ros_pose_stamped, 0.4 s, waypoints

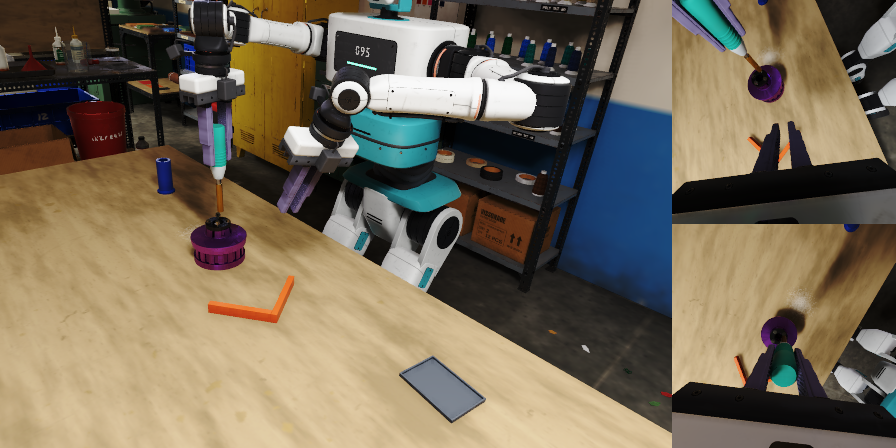R 540 -3 990, 0 0 -100, -96 -28 0, 35. L 494 181 941, 13 -42 -90, -98 11 -19, 15. Base. Camera 1010 854 1337, -61 -64 -46, -74 67 6
right_pose: {position: {x: 0.5398, y: -0.0028, z: 0.9898}, orientation: {x: 0.801, y: -0.599, z: -0.002, w: 0.001}}
right_gripper: {position: 0.0350}
left_pose: {position: {x: 0.4939, y: 0.1805, z: 0.9405}, orientation: {x: 0.635, y: -0.739, z: 0.207, w: 0.091}}
left_gripper: {position: 0.0154}
base: {forward: 0.0000, left: 0.0000, turn_left: 0.000}

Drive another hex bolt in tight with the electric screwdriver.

right_pose: {position: {x: 0.5419, y: -0.0093, z: 0.9783}, orientation: {x: 0.801, y: -0.599, z: -0.002, w: 0.001}}
right_gripper: {position: 0.0251}
left_pose: {position: {x: 0.4939, y: 0.1803, z: 0.9404}, orientation: {x: 0.635, y: -0.739, z: 0.207, w: 0.091}}
base: {forward: 0.0001, left: 0.0001, turn_left: 0.000}
